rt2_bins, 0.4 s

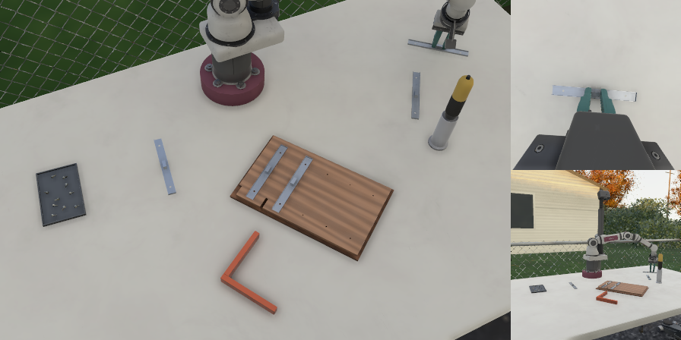R 123 579 17, -26 23 -94, 67 75 0, 17. Camera 942 -367 1071, -51 23 -83, 42 91 0

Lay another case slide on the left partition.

0 128 128 136 128 128 128 255
